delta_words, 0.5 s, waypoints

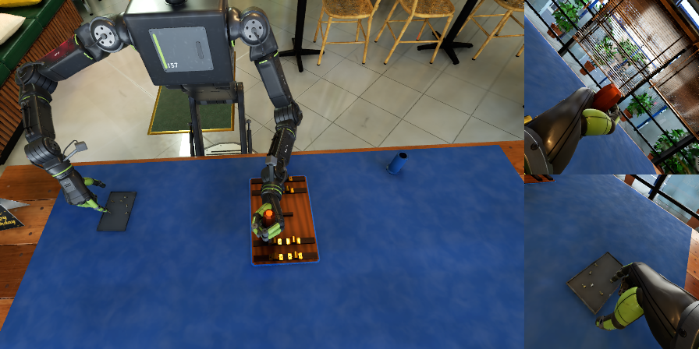R -565 785 411, 20 96 21, 31 14 -94, 53, tips 15 0 124, 15 93 125, 6 43 74, -10 41 66, -21 39 60. L -44 639 216, -71 -4 -71, -70 12 70, 0, tips 35 -64 102, 20 -38 68, 5 -36 68, -10 -32 64, -22 -30 62. Base. Camera 824, -2 85 53, 100 2 0

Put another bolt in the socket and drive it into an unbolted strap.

R left 4 down 14 near 5 tipaway 0t500500500i500500500r500500500l500500499 L right 0 tipaway 0t499498499i501490490m500490490r498489488l500489485 B500500500
